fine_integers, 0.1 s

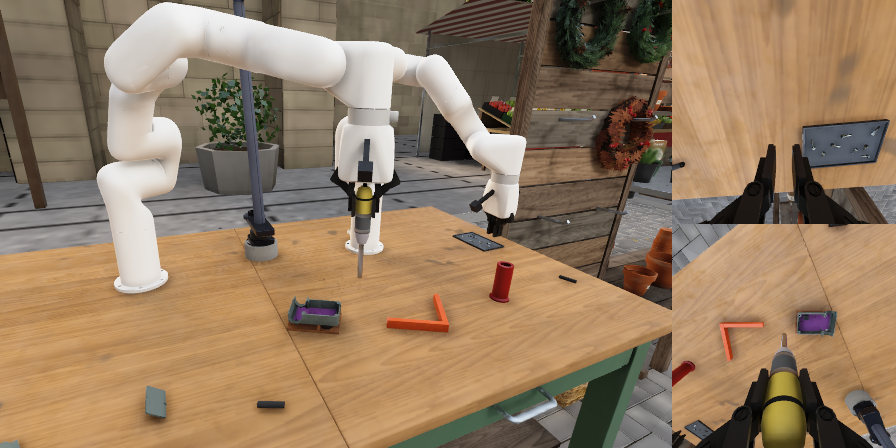R 446 106 280, -1 1 -100, -49 -87 0, 31. L 267 677 99, -5 4 -100, -100 3 5, 17. Camera 1054 -230 480, -86 39 -33, 41 91 3
44573,10613,28022,-30368,7947,193,3144,26676,67697,9936,21786,-22518,-916,1676

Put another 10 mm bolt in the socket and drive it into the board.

44583,10604,28101,-30372,7948,194,0,23146,71836,8705,22999,-21903,-1172,1440
